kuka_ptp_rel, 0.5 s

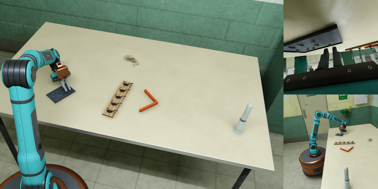R joints -40 16 108 -27 103 153, 541 271 30, -23 -77 -59, 96 -29 0, 12. Base. Camera -185 -755 1199, 59 39 -71, 59 -80 5

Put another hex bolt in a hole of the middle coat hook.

PTP_REL {A1 0.07, A2 0.37, A3 0.43, A4 0.03, A5 -0.73, A6 0.33}
